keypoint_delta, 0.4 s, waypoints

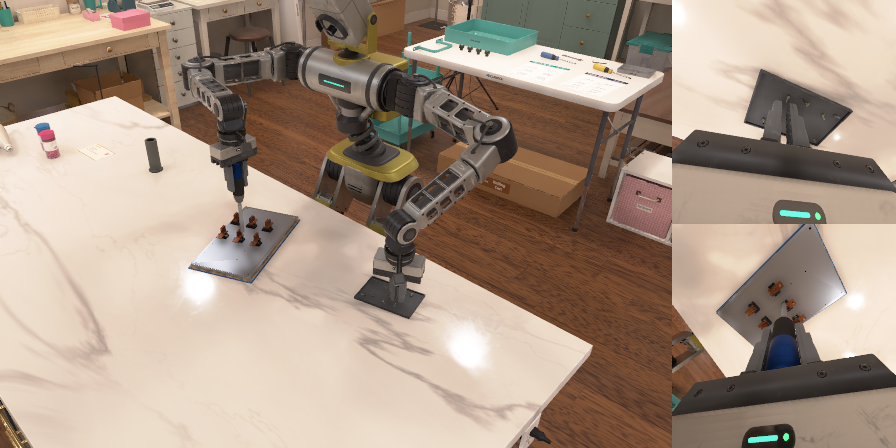R -258 728 1315, 0 100 -1, -71 0 -71, 31. L 144 890 1060, 3 100 9, -94 0 33, 8. Base. Camera 1683, 0 54 84, 100 0 0

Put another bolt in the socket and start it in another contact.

R500500500479499478523499522 L500504501496500501504500498 B500500500
